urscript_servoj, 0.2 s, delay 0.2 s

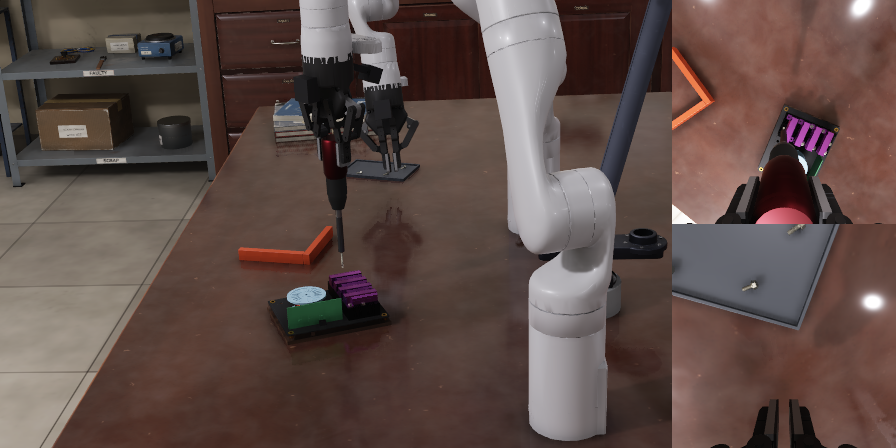R joints -25 38 30 112 -29 53 -18, 326 -548 825, -9 25 -96, -100 1 10, 8. L joints 69 28 31 83 -14 73 -81, 376 -38 1014, 0 0 -100, -71 71 0, 37. Camera 175 1571 1524, 12 -92 -36, -99 -10 -7
servoj([-0.4291, 0.6717, 0.5251, 1.9540, -0.5110, 0.9258, -0.3154]) # right
rq_move(231) # right
servoj([1.1990, 0.4909, 0.5371, 1.4448, -0.2495, 1.2776, -1.4223]) # left
rq_move(144) # left

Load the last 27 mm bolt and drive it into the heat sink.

servoj([-0.3805, 0.7085, 0.7037, 1.9514, -0.6356, 0.8590, -0.6537]) # right
rq_move(228) # right
servoj([1.1988, 0.4899, 0.5371, 1.4430, -0.2493, 1.2800, -1.4223]) # left
rq_move(255) # left
